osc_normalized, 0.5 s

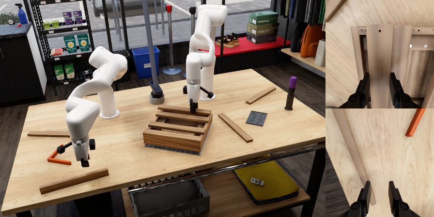R 615 -486 102, -24 -2 -97, -96 14 24, 33. L 387 122 135, 0 1 -100, 82 -57 0, 37. Camera 1753 -375 946, -85 20 -49, 26 96 -6

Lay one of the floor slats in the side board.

[0.177, -0.648, 0.005, 0.069, -0.259, 0.275, 0.25, 0.000, 0.000, 0.000, 0.000, 0.000, 0.000, 0.38]
